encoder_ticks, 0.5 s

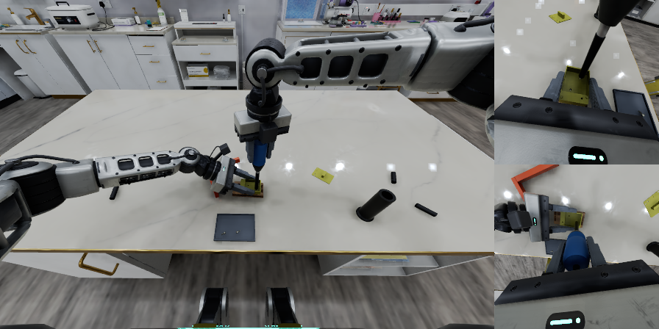R joints 102 20 -99 97 -79 83 -122, 420 -31 940, 0 0 -100, 31 -95 0, 37. L joints 63 35 -93 86 -46 36 -83, 431 -12 792, -6 -87 -50, -100 7 0, 46. Torso joints 366. Base. Head 0 48. Camera 118 0 1237, 67 0 -74, 0 -100 0
3210,2276,918,3156,1147,2995,655,37,2761,2450,985,3026,1528,2461,1102,46,366,0,0,2048,2048,2594

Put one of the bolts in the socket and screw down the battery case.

3208,2277,916,3157,1144,2994,656,27,2752,2444,987,3016,1529,2461,1093,36,366,0,0,2048,2048,2593
